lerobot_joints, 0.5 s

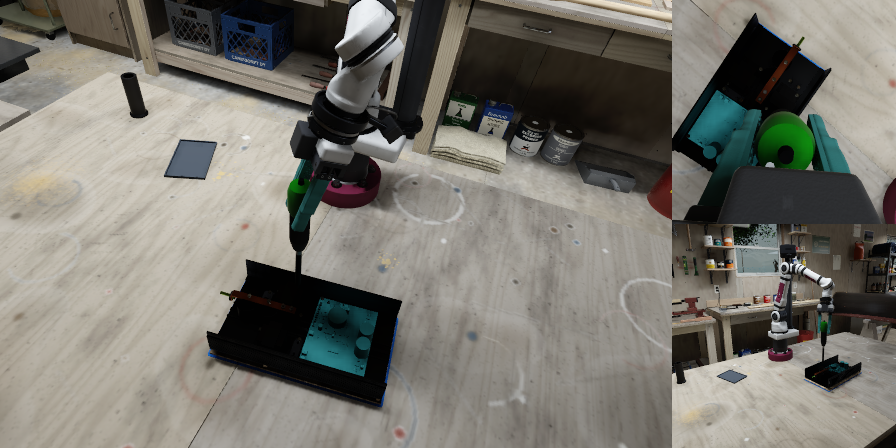R joints -17 9 106 -39 71 61, 371 40 1014, 18 -25 -95, -81 -59 0, 37. Camera 760 214 1432, -67 -20 -72, -36 93 8
{"j1.pos": -17.0, "j2.pos": 9.4, "j3.pos": 106.5, "j4.pos": -39.2, "j5.pos": 70.5, "j6.pos": 60.7, "grip.pos": 46}

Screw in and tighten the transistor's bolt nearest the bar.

{"j1.pos": -11.5, "j2.pos": 10.2, "j3.pos": 106.6, "j4.pos": -37.5, "j5.pos": 67.2, "j6.pos": 56.6, "grip.pos": 25}
